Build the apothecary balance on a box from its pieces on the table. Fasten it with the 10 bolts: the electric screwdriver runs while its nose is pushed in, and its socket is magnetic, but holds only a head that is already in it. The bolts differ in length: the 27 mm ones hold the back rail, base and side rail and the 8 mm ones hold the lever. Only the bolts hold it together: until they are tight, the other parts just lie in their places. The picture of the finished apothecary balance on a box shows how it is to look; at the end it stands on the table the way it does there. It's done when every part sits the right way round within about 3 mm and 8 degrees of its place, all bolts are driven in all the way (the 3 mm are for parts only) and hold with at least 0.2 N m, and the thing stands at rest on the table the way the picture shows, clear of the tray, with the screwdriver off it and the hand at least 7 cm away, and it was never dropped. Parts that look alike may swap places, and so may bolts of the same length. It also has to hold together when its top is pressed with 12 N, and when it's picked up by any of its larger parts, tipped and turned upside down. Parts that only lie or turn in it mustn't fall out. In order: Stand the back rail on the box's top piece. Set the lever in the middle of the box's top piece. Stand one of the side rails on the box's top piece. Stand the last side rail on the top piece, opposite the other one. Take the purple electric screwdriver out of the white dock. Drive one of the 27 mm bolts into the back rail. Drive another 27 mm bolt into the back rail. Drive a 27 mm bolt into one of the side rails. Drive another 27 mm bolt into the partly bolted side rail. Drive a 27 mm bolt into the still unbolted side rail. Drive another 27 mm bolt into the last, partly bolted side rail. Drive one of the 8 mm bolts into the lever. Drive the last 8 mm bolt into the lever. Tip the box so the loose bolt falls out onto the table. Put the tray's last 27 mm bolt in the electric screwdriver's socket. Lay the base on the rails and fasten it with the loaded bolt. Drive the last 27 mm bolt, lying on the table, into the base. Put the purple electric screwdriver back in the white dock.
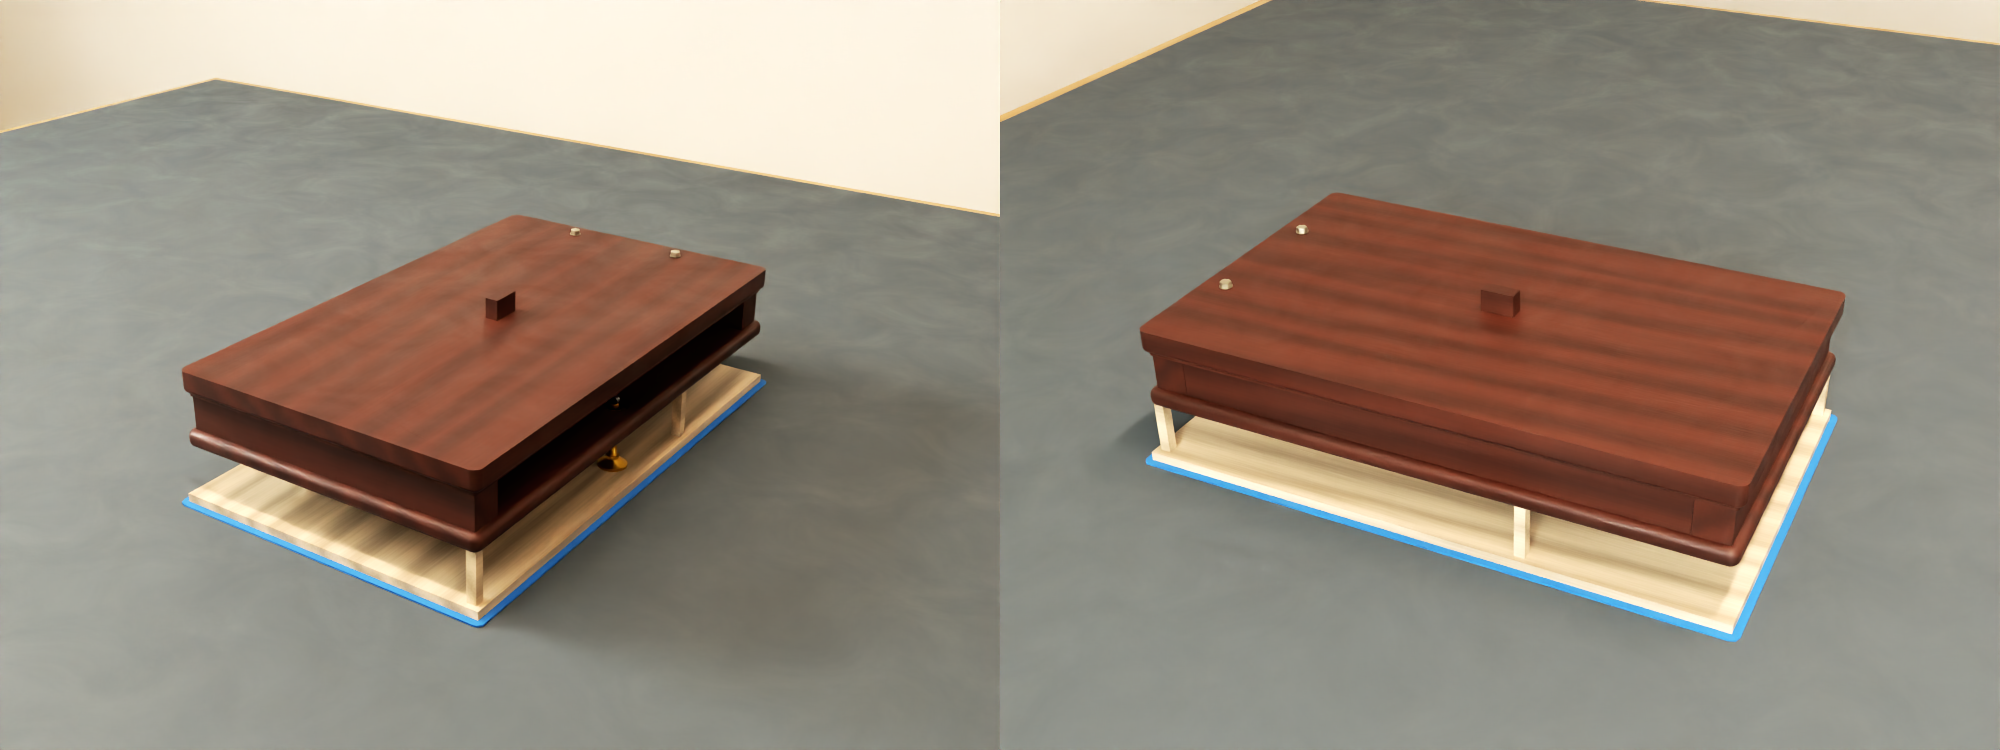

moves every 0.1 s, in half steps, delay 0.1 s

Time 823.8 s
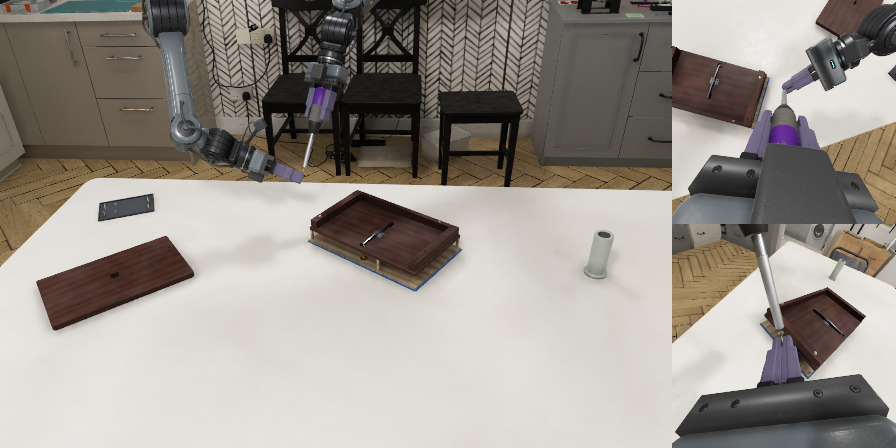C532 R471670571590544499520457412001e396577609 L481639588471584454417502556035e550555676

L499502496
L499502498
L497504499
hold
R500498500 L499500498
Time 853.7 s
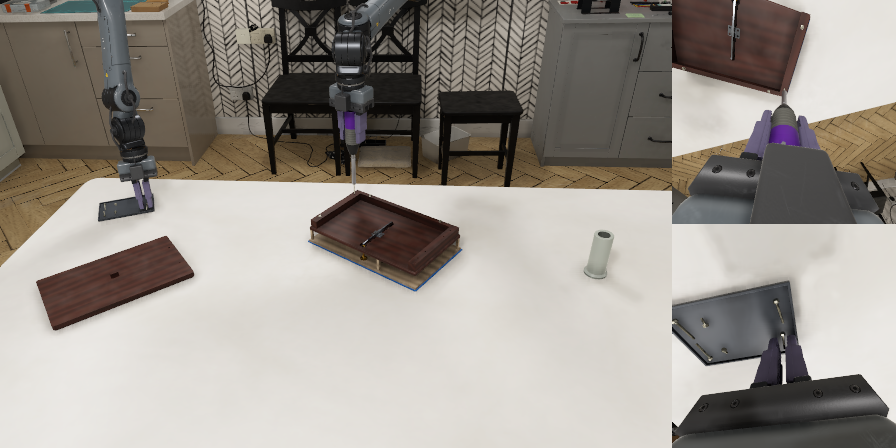C532 R360700593507597479596499529011e360557624 L503647575499600502417498556035e543572652

hold
hold
hold
hold
hold
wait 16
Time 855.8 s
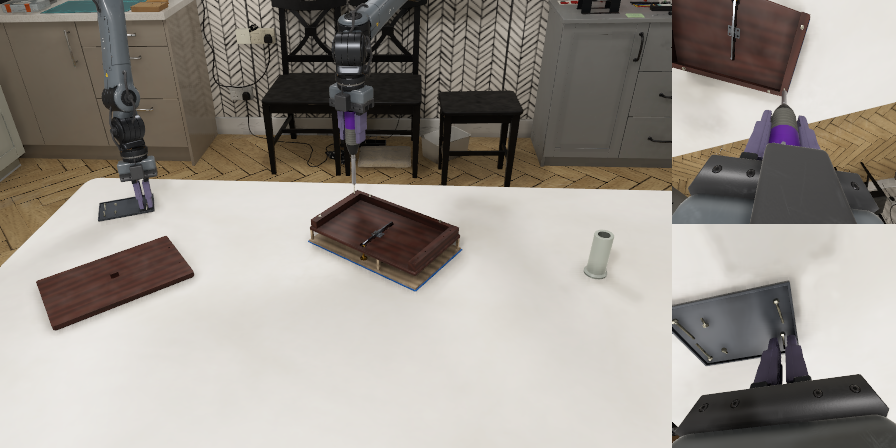C532 R360700593507597479596499529011e360557624 L503647575499600502417498556035e543572652

hold
hold
hold
hold
hold
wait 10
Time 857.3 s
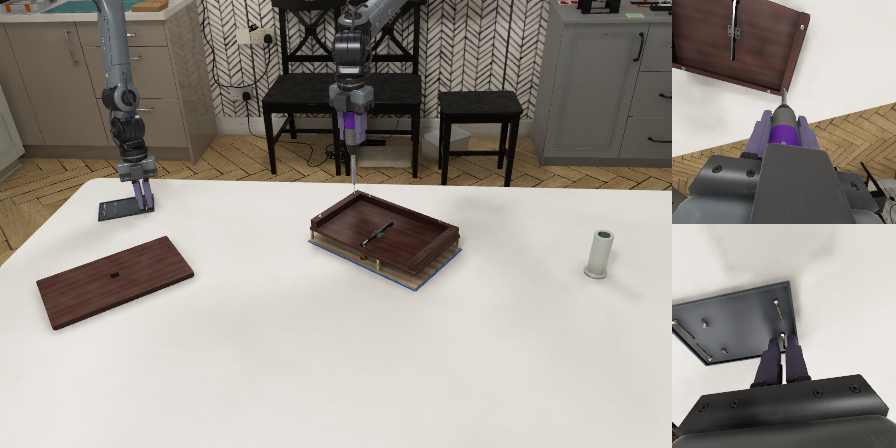C532 R360700593507597479596499529011e360557624 L503647575499600502417498556035e543572652

hold
hold
hold
hold
hold
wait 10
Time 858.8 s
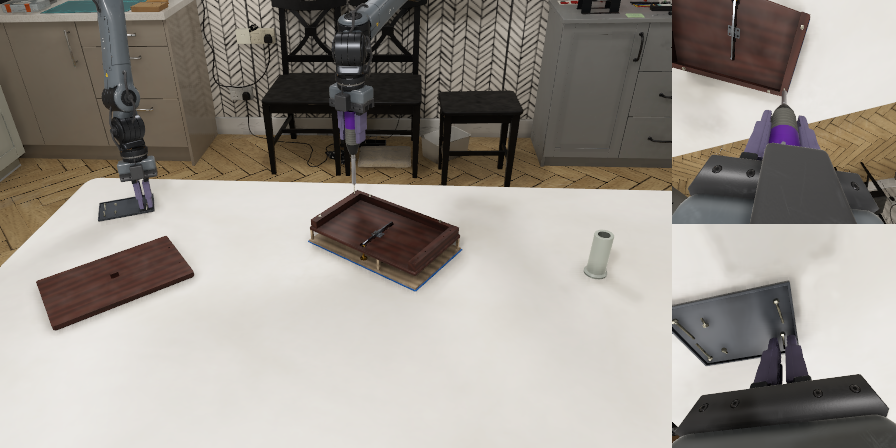C532 R360700593507597479596499529011e360557624 L503647575499600502417498556035e543572652

hold
hold
hold
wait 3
L500500500
L501502497
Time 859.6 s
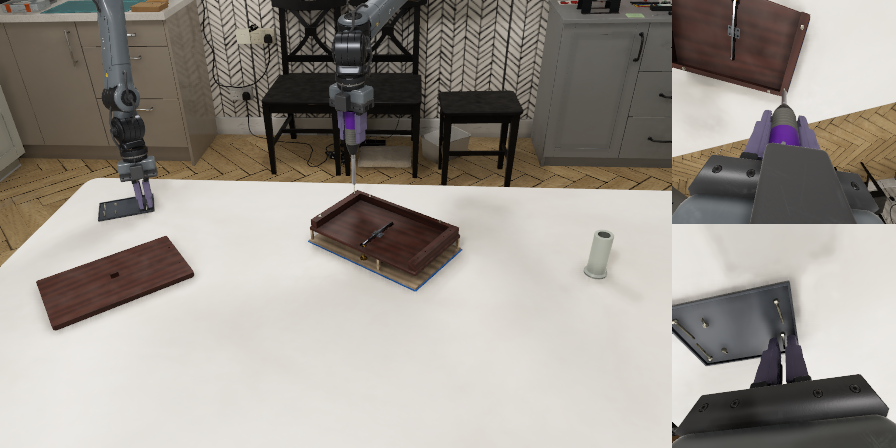C532 R360700593507597479596499529011e360557624 L503647575499600502417498556035e543572652

L501504497
L500506500
hold
L501504502
hold
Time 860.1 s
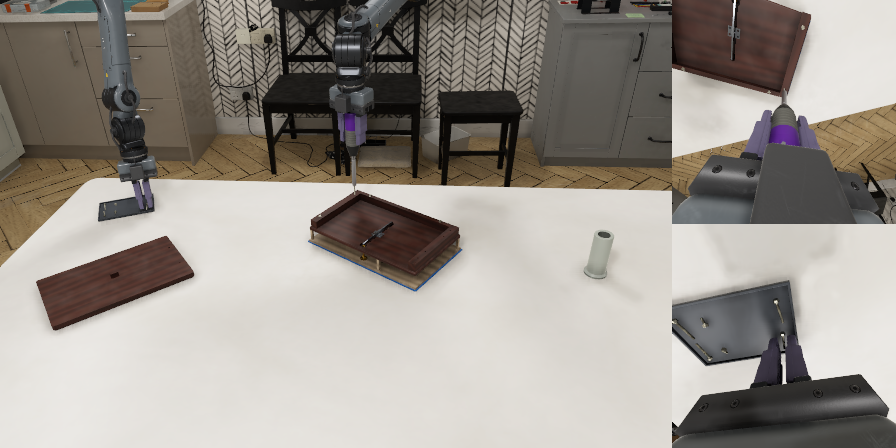C532 R360700593507597479596499529011e360557624 L504648575499600502417498556035e543572652

hold
hold
hold
hold
hold
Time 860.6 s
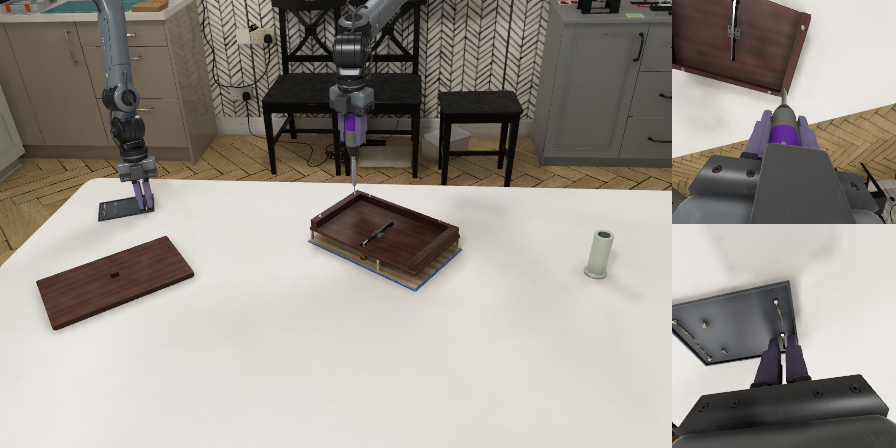C532 R360700593507597479596499529011e360557624 L504648575499600502417498556035e543572652

hold
hold
hold
hold
hold
hold
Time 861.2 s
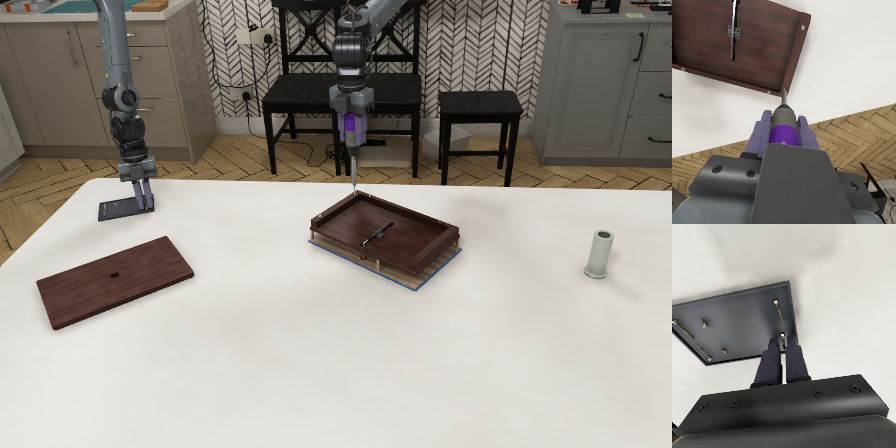C532 R360700593507597479596499529011e360557624 L504648575499600502417498556035e543572652

hold
hold
hold
hold
hold
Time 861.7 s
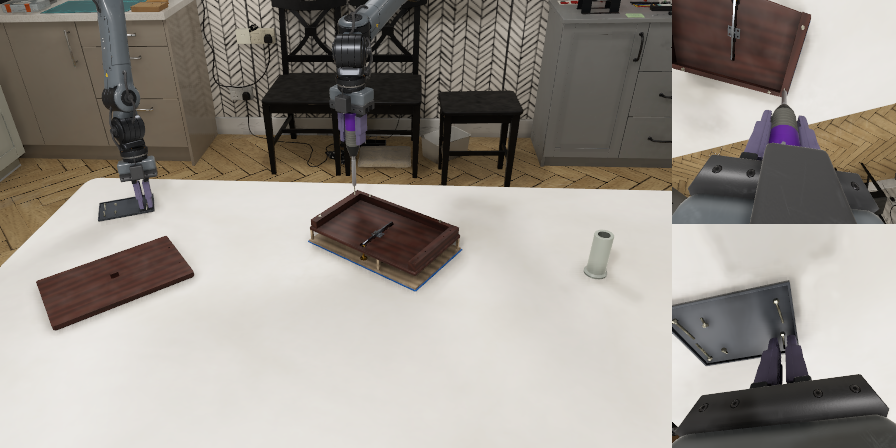C532 R360700593507597479596499529011e360557624 L504648575499600502417498556035e543572652

hold
hold
L500502500
L498498501
L499494503
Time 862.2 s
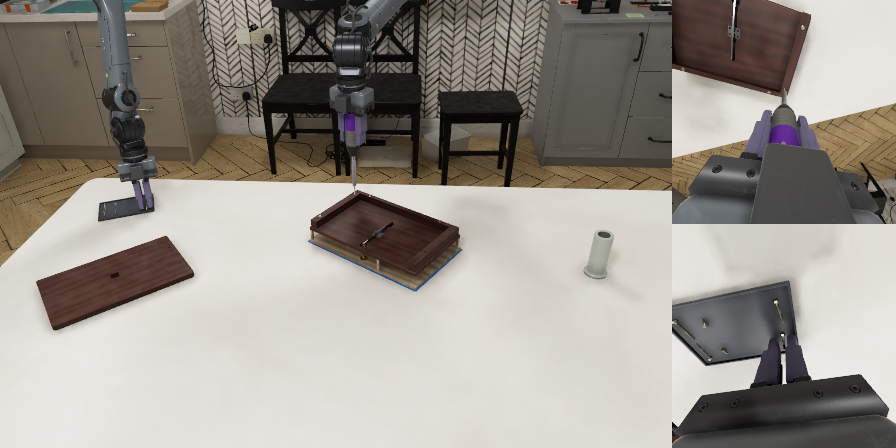C532 R360700593507597479596499529011e360557624 L504648575499600502417498556035e543572652

L498492501
hold
L500496500
hold
hold
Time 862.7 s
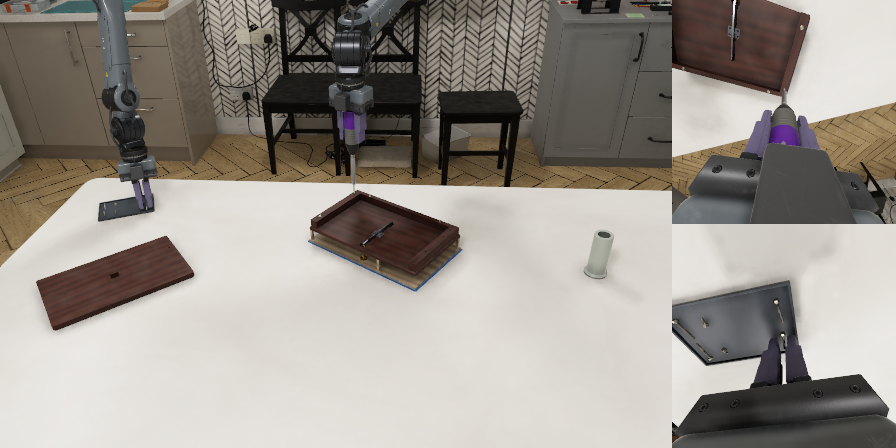C532 R360700593507597479596499529011e360557624 L503647575499600502417498556035e544572652

hold
hold
hold
hold
hold
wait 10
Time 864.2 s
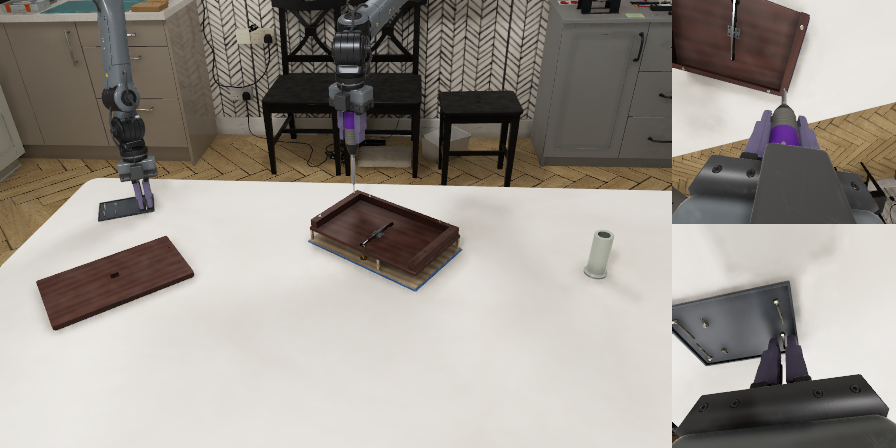C532 R360700593507597479596499529011e360557624 L503647575499600502417498556035e544572652

hold
hold
hold
hold
hold
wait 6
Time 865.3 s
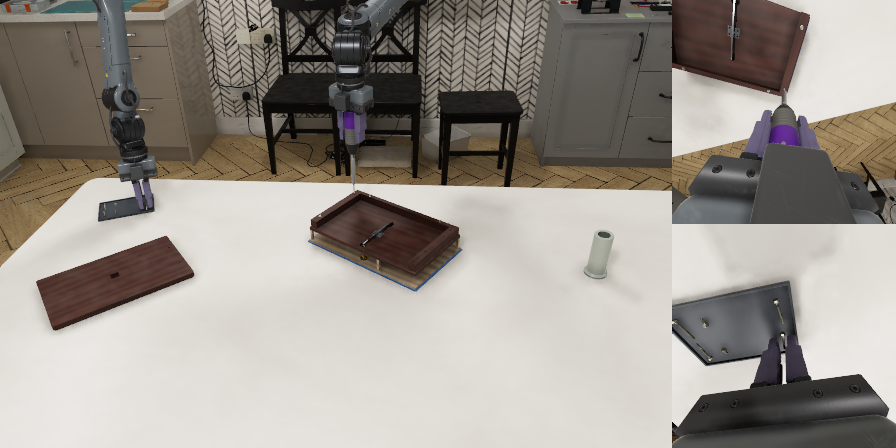C532 R360700593507597479596499529011e360557624 L503647575499600502417498556035e544572652

hold
hold
hold
hold
hold
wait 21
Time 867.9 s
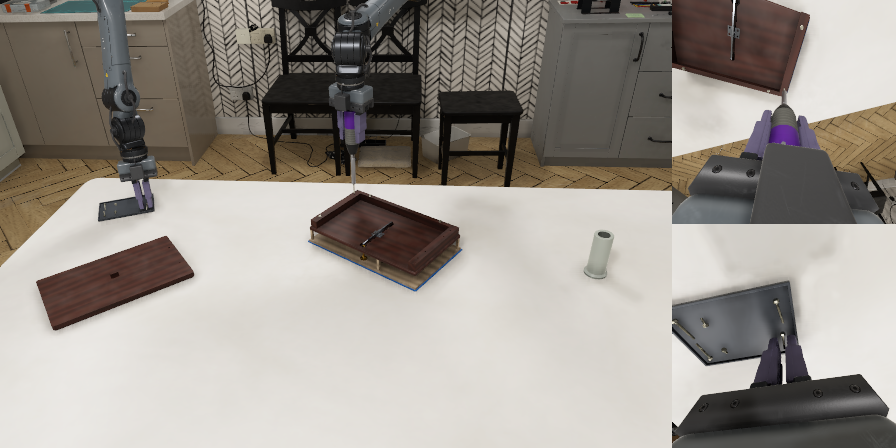C532 R360700593507597479596499529011e360557624 L503647575499600502417498556035e544572652

hold
hold
hold
hold
hold
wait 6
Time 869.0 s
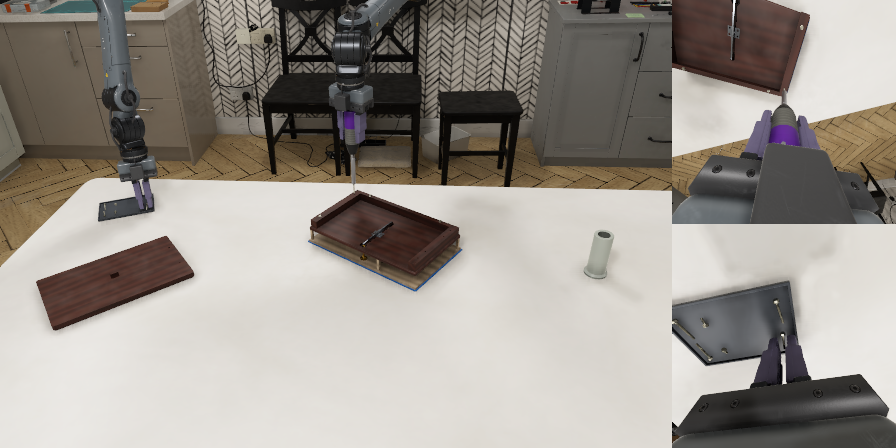C532 R360700593507597479596499529011e360557624 L503647575499600502417498556035e544572652

hold
hold
hold
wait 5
L500502500
L500504500
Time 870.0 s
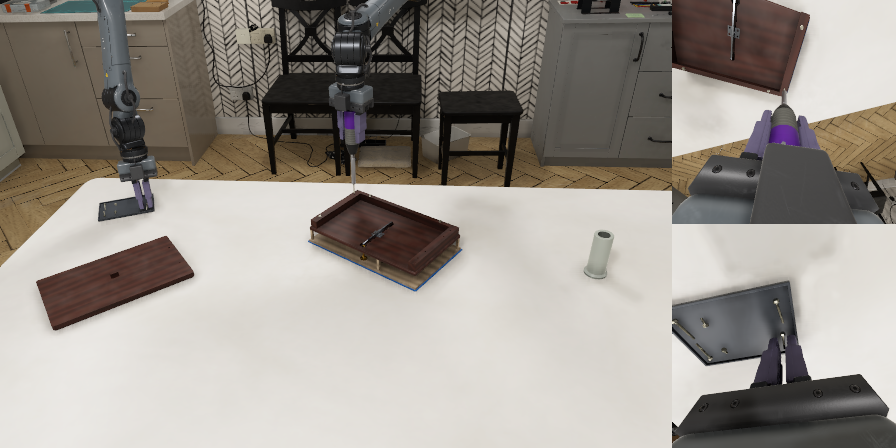C532 R360700593507597479596499529011e360557624 L503647575499600502417498556035e544572652

L500506500
L500506500
hold
L500504500
hold
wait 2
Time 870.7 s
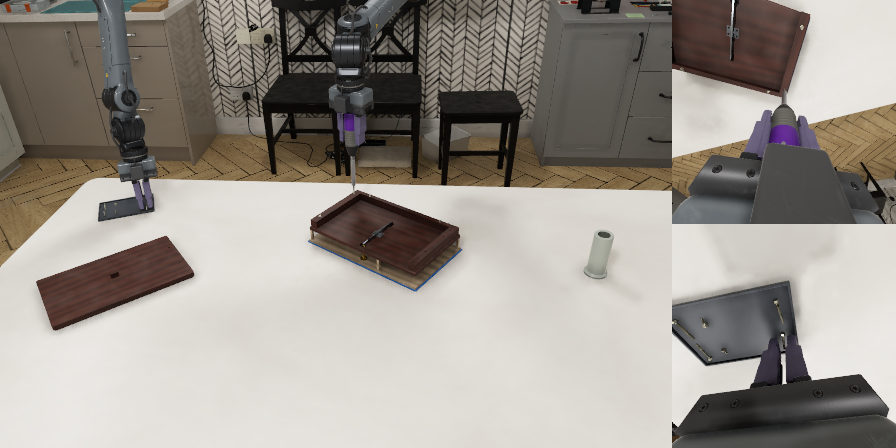C532 R360700593507597479596499529011e360557624 L503648575499600502417498556035e543572652

hold
hold
hold
hold
hold
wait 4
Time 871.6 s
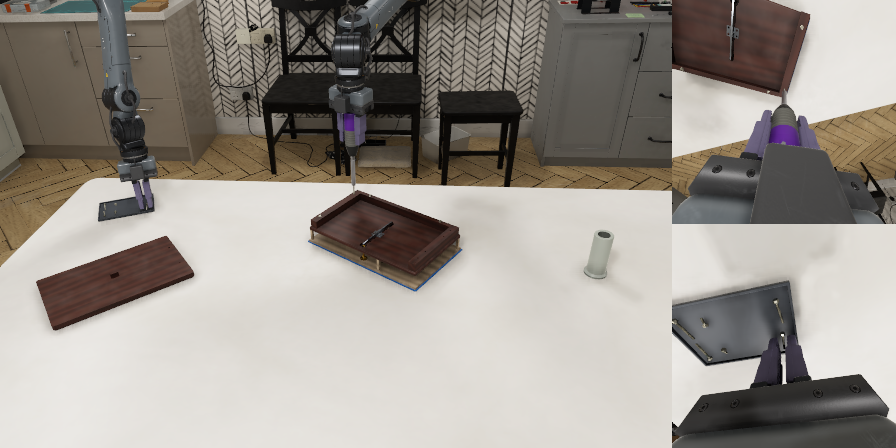C532 R360700593507597479596499529011e360557624 L503648575499600502417498556035e543572652

hold
hold
hold
hold
hold
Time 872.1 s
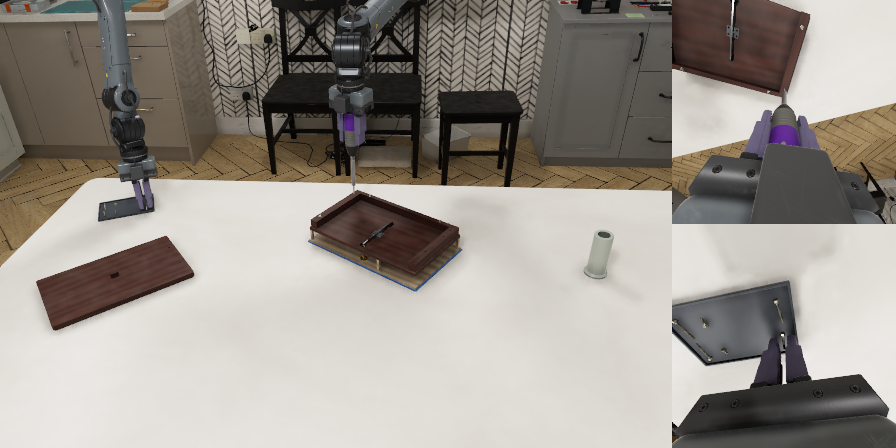C532 R360700593507597479596499529011e360557624 L503648575499600502417498556035e543572652

hold
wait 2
L501500502
L501496502
L503496501
hold
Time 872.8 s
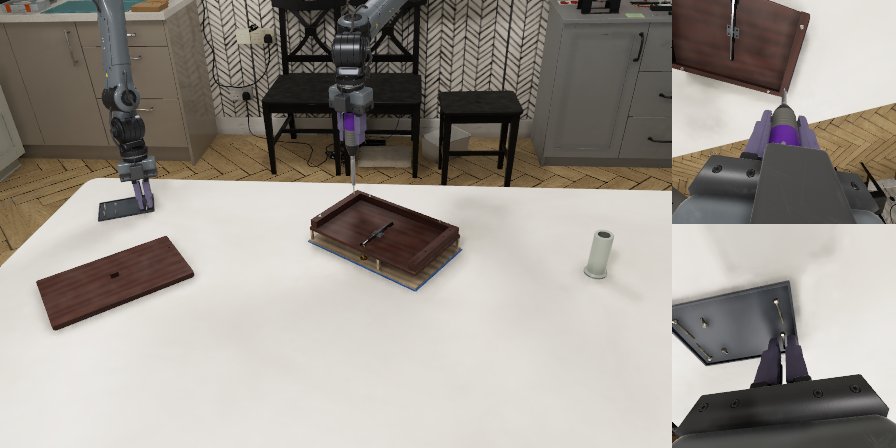C532 R360700593507597479596499529011e360557624 L503648575499600502417498556035e543572652

L500496500
hold
hold
hold
hold
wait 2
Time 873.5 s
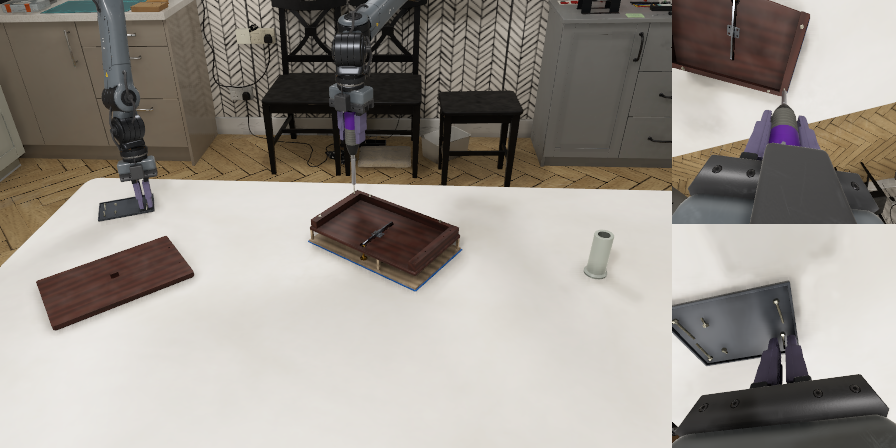C532 R360700593507597479596499529011e360557624 L503647575499600502417498556035e543572652

hold
hold
hold
hold
hold
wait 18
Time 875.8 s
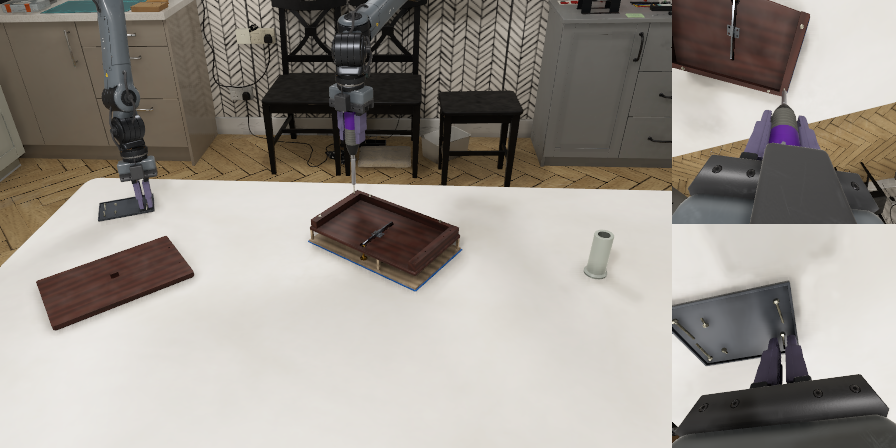C532 R360700593507597479596499529011e360557624 L503647575499600502417498556035e543572652

hold
hold
hold
hold
hold
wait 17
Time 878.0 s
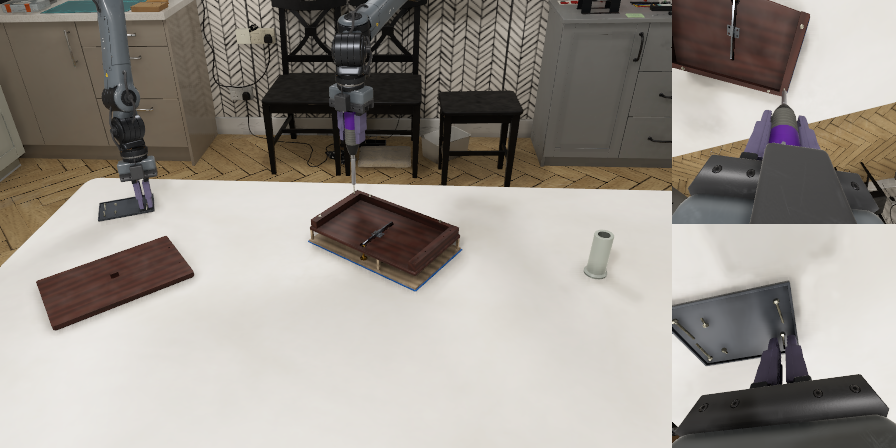C532 R360700593507597479596499529011e360557624 L503647575499600502417498556035e543572652

hold
hold
hold
hold
hold
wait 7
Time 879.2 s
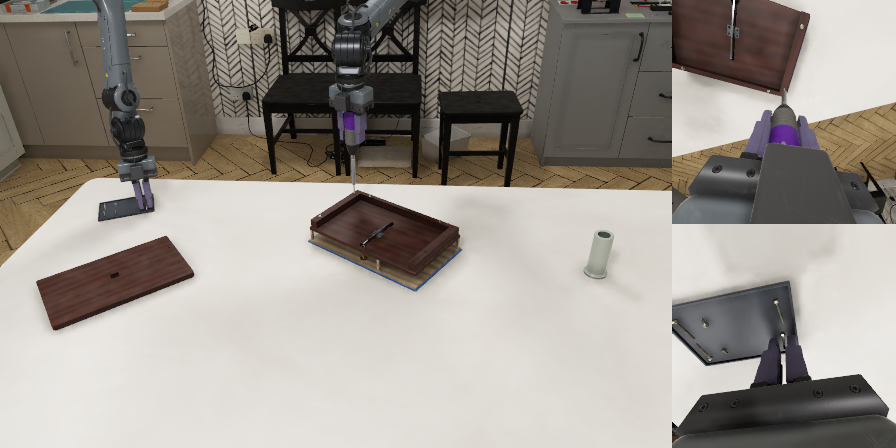C532 R360700593507597479596499529011e360557624 L503647575499600502417498556035e543572652

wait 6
L500500500
L499502498
L501502497
L502502499
hold
hold
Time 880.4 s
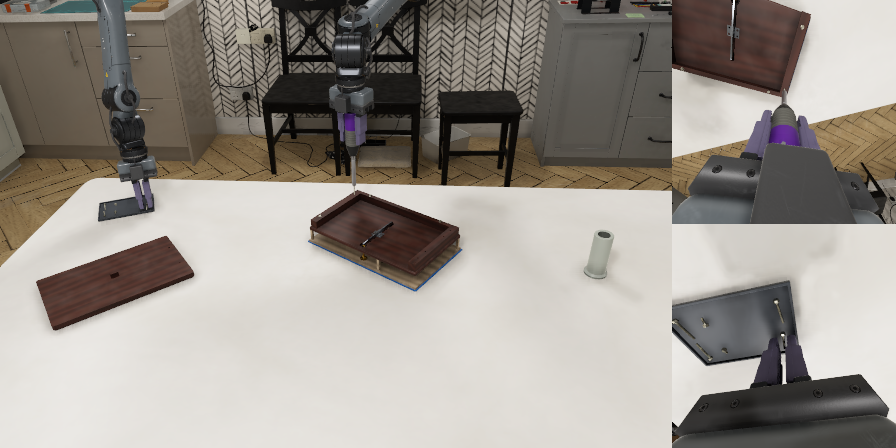C532 R360700593507597479596499529011e360557624 L503648575499600502418498556035e543572653

hold
hold
hold
hold
hold
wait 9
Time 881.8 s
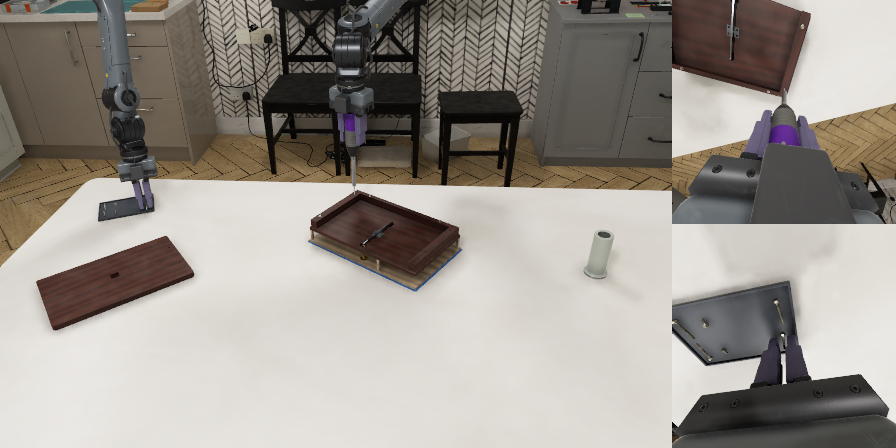C532 R360700593507597479596499529011e360557624 L503648575499600502417498556035e543572653

hold
hold
hold
hold
hold
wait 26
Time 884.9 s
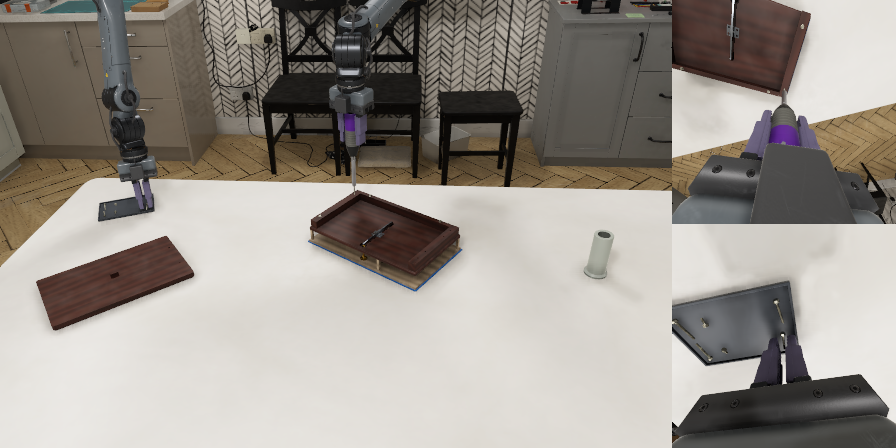C532 R360700593507597479596499529011e360557624 L503648575499600502417498556035e543572653

hold
hold
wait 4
L500504500
L500512500
L500516500
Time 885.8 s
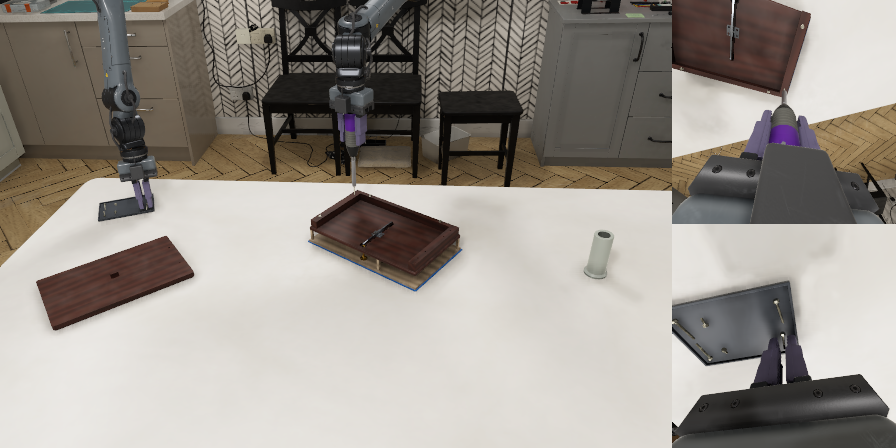C532 R360700593507597479596499529011e360557624 L503649575499600502418498556035e542572653

L500516500
L500516500
L500516500
L500514500
L500514500
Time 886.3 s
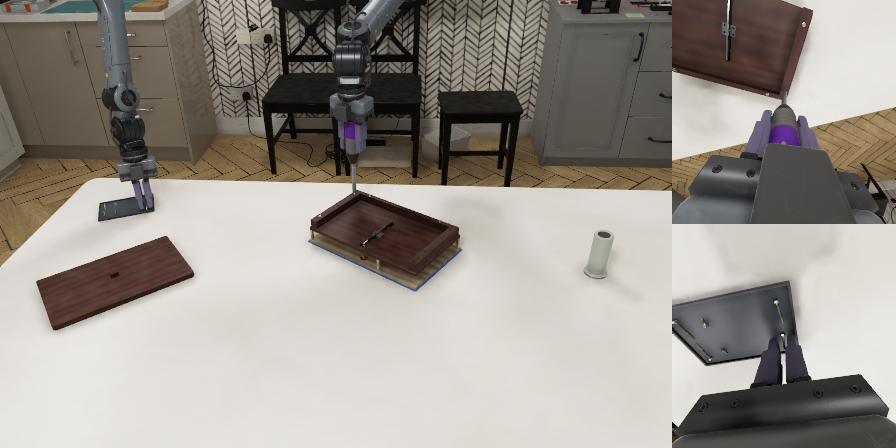C532 R360700593507597479596499529011e360557624 L503653575499600502417498556035e540572653

hold
L501508502
hold
hold
hold
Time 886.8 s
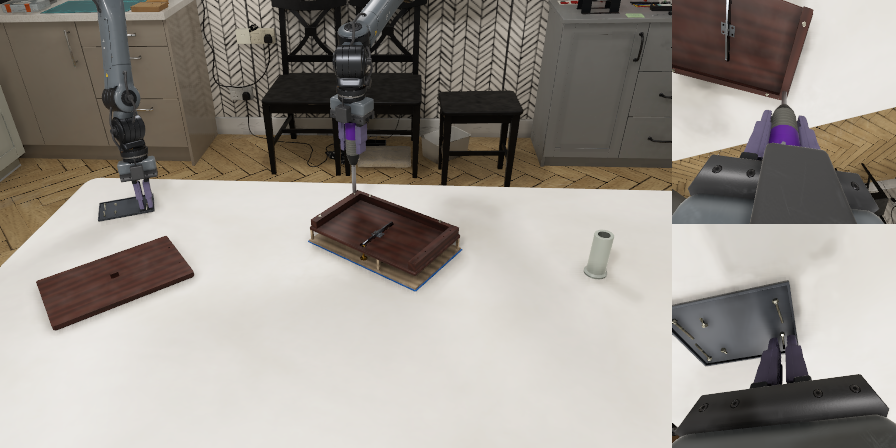C532 R360700593507597479596499529011e360557624 L503654575499600502417498556035e539572653

hold
Le504500500
hold
hold
L500508500
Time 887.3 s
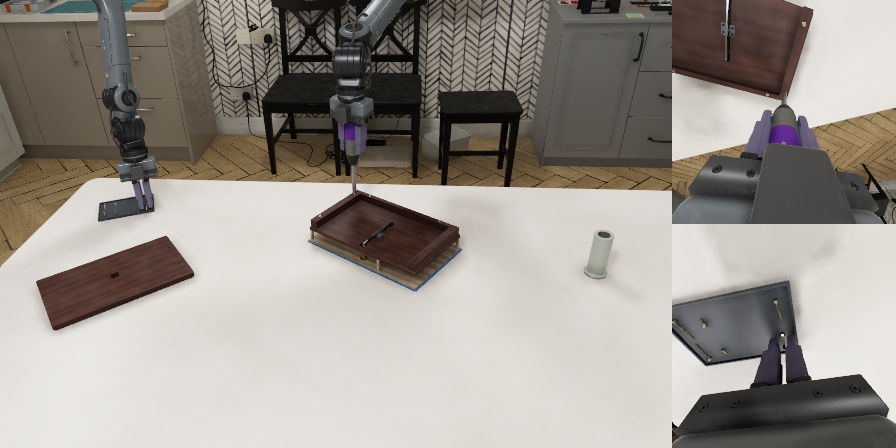C532 R360700593507597479596499529011e360557624 L504654575499600502418498556035e540572653

L500510500
hold
R499500498
R500502496
hold
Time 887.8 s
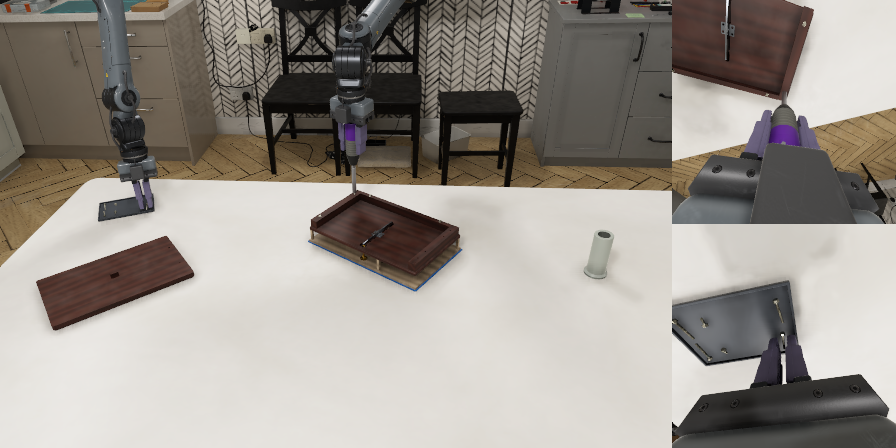C532 R360700593507597479596499529011e360557624 L503654575499600502417498556035e540573652

hold
L501510502
hold
hold
hold
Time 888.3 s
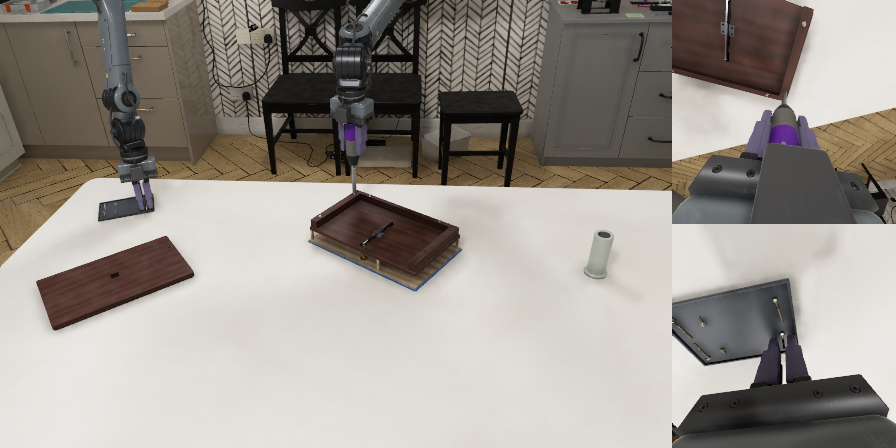C532 R360700592507597479596499529011e360558624 L504655575499600502417497556035e539572653

hold
hold
L500510500
hold
L501510502
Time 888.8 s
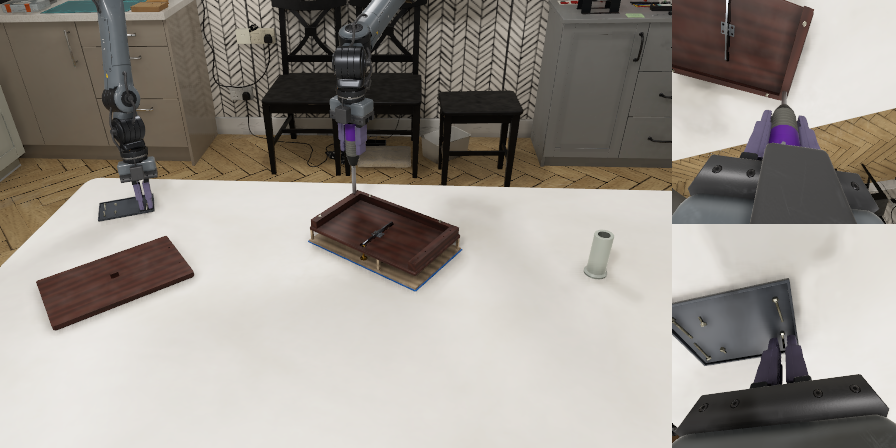C532 R360700592507597479596499529011e360558624 L503655575499600502417498556035e540573652

hold
hold
hold
L500512500
hold
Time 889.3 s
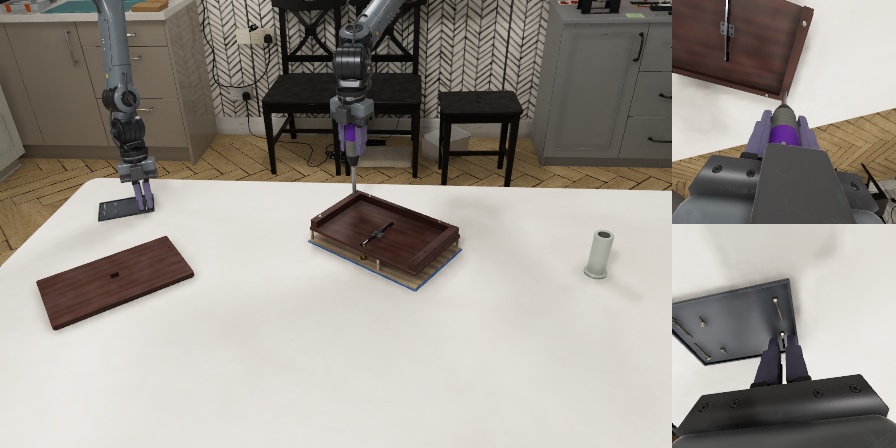C532 R360700592507597479596499529011e360558624 L503655575499600502417498556035e540572652

hold
hold
hold
hold
L501510502
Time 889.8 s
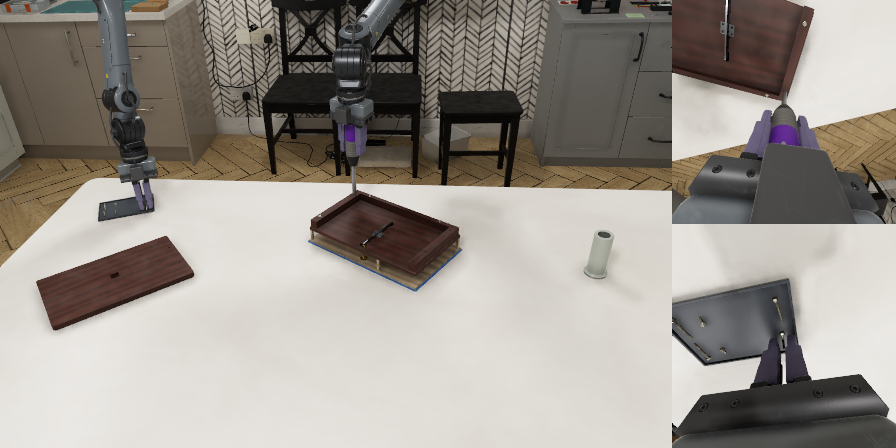C532 R360700592507597479596499529011e360558624 L503655575499600503418498557035e540573652

hold
hold
L500512500
hold
hold
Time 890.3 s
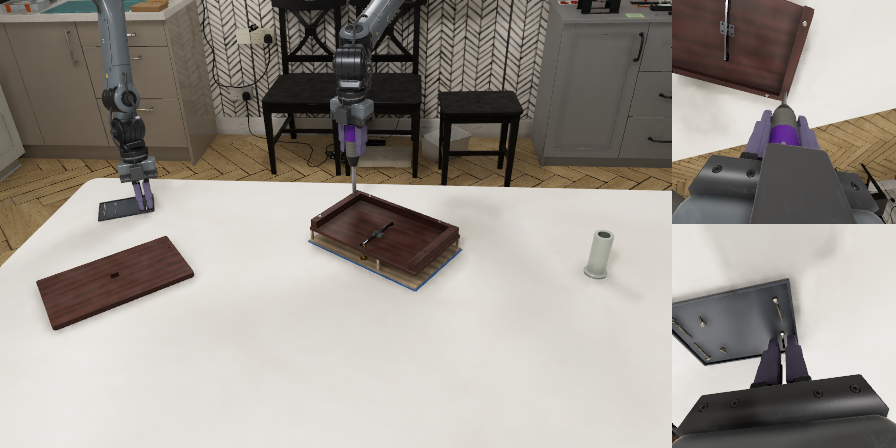C532 R360700592507597479596499529011e360558624 L503655575499600502417498556035e540573652

L499510503
L501510502498500501500
hold
hold
hold
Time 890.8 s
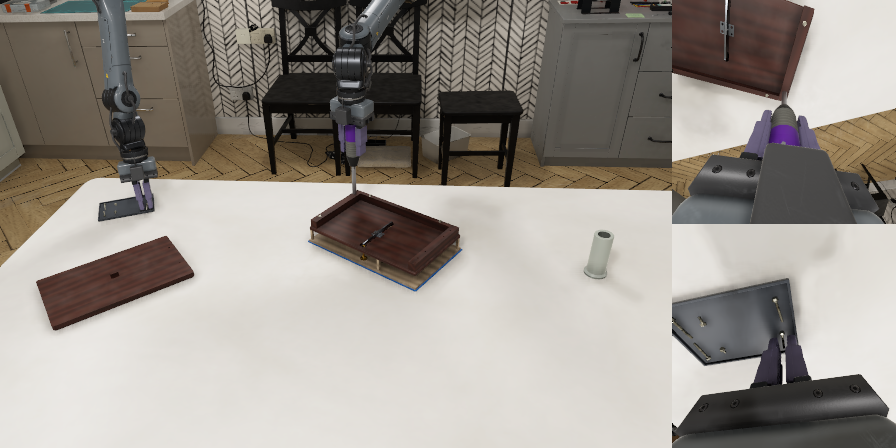C532 R360700592507597479596499529011e360558624 L504655575499600502417498556035e539573653

L500510500
hold
L501510502
hold
hold
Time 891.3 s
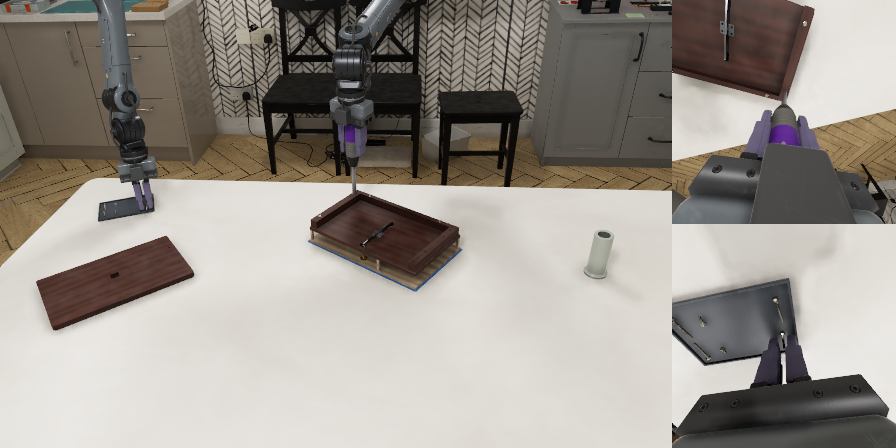C532 R360700592507597479596499529011e360558624 L503655575499600502417498556035e539573652

L500510500
hold
hold
hold
L501510502
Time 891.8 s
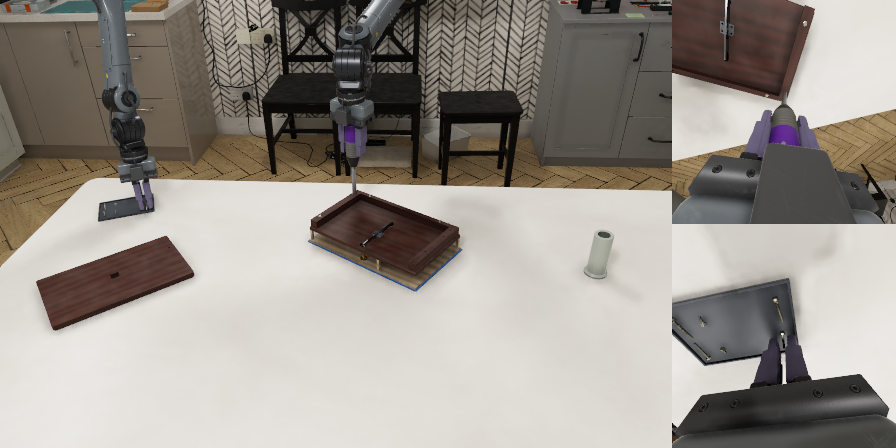C532 R360700592507597479596499529011e360558624 L503656575499600502417498556035e540573652

hold
hold
L500512500
hold
L498510501
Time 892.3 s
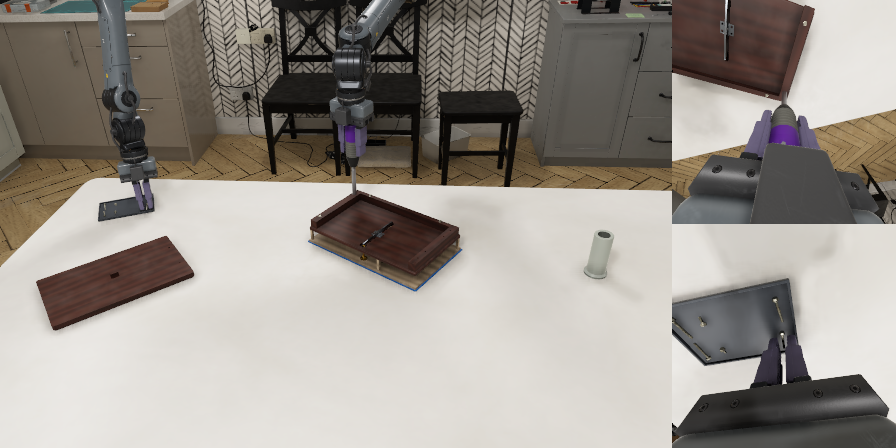C532 R360700592507597479596499529011e360558624 L504656575498600503417497556035e539573653

hold
hold
hold
hold
hold
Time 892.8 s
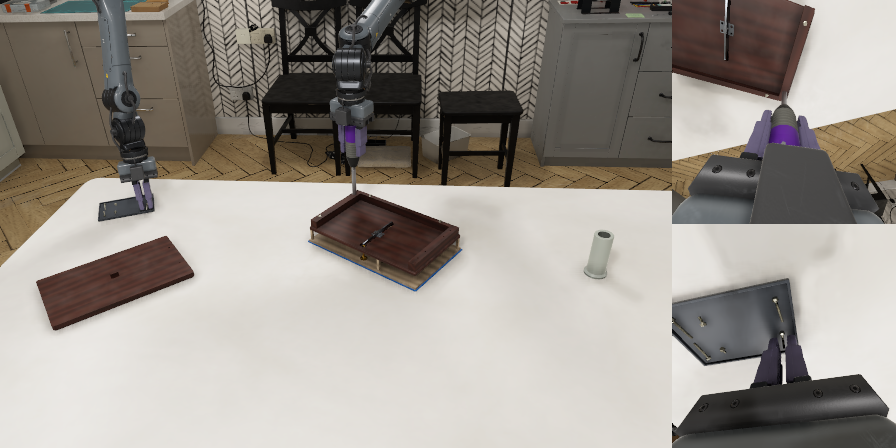C532 R360700592507597479596499529011e360558624 L503656575499600502417498556035e540573652

hold
hold
hold
R499500498
hold
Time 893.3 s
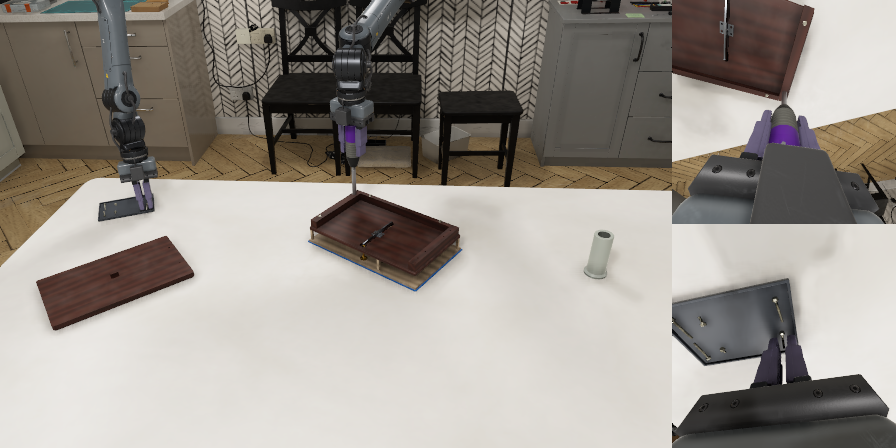C532 R360700592507597479596499529011e360558624 L503656575499600503417497556035e539573652

R500500500500500500488
hold
hold
hold
hold
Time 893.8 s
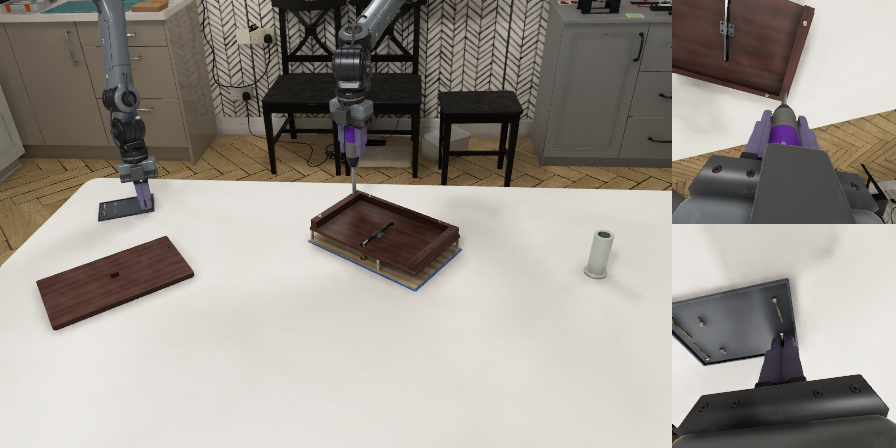C532 R360700592507597479596499529002e360558624 L503656575499600502417498556035e540573652

hold
hold
hold
hold
hold
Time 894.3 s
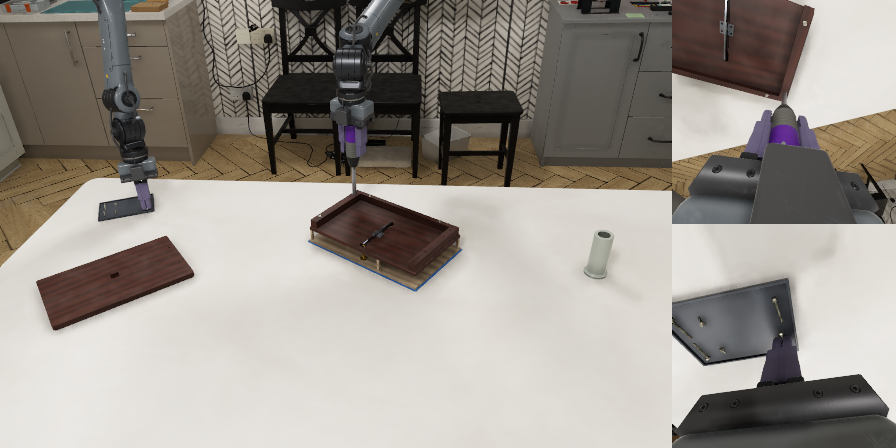C532 R360700592507597479596499529001e360558624 L503656575499600502417498556035e539573652

hold
hold
hold
hold
hold
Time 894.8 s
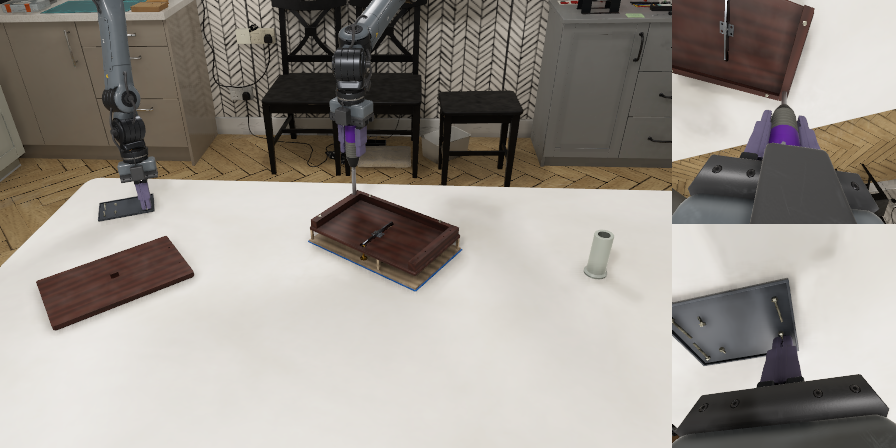C532 R360700592507597479596499529001e360558624 L503656575499600503417498556035e539573652

hold
hold
hold
hold
hold
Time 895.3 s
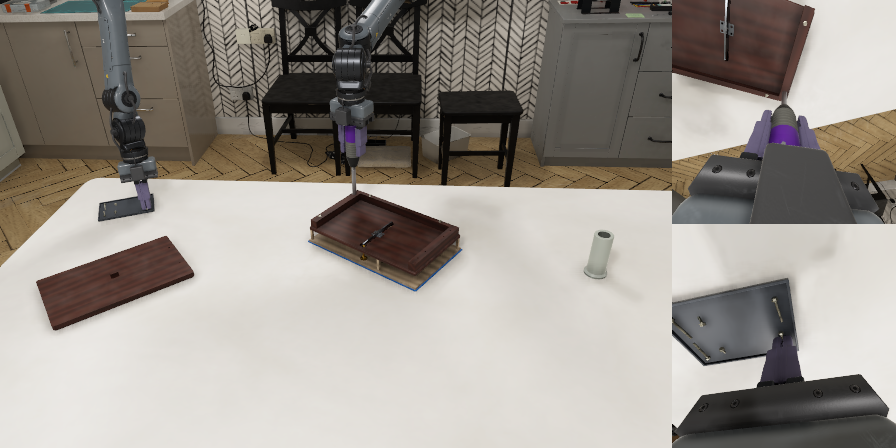C532 R360700592507597479596499529001e360558624 L503656575499600502417498556035e540573652

hold
R499498498
R499492498
R500484500
R506478498502502499500
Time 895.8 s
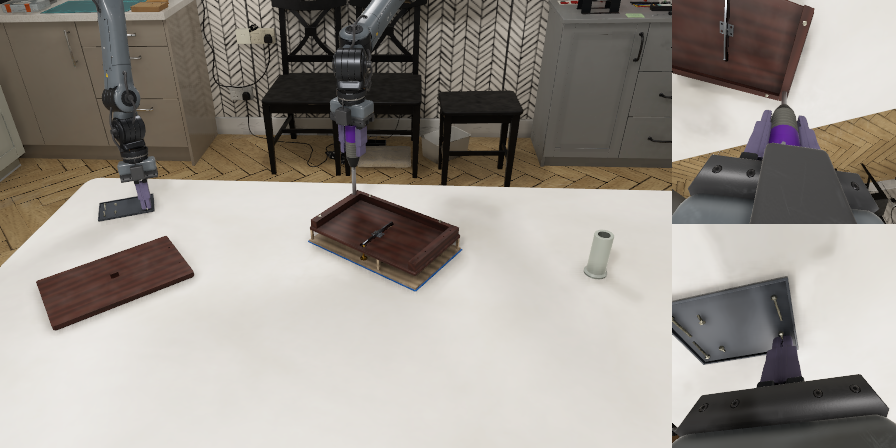C532 R360699592507597479596499529001e359557624 L504656575499600503417497556035e539573652

R517476493505506496500
R535476491508510493500
R551478487511514489500
R568484482514518486500e498500494 L501510502
R579486478518522485500
